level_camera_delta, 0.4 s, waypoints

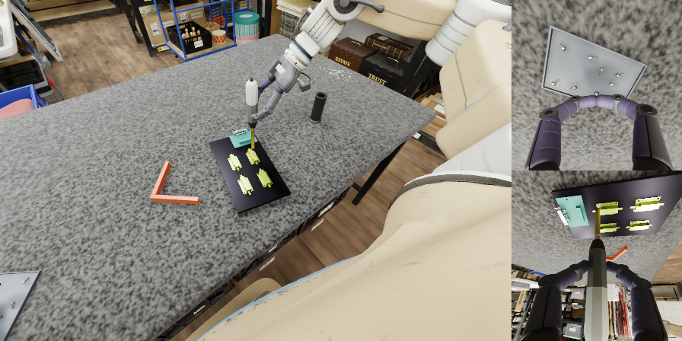R -5 348 468, -61 78 -15, 24 0 -97, 20, tips 0 -18 145, 0 19 146. L -547 499 24, 0 100 1, 44 1 -90, 0, tips 0 7 130, 0 -6 130. Base. Head -37 52. Camera 527, 0 79 61, 100 0 0

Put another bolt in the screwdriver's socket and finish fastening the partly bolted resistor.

R451486491474538488485t500534481i500455471 L543497531504496494500t500492495i500513492 B500500500
